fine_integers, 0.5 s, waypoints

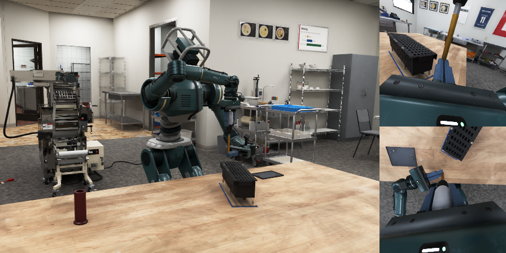R 407 -25 283, 0 -1 -100, 0 -100 1, 35. L 407 -18 124, 9 -100 2, -100 -9 0, 1. Base. Camera 1454 -1353 502, -70 70 -14, 71 71 2
40688,-2535,28253,31364,2,9,3462,40659,-1783,12389,12571,-11533,12825,143,0,0,0

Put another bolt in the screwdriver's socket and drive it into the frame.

40680,-2527,28475,31369,10,-16,0,40648,-1786,12466,12550,-11529,12833,995,1,-1,0
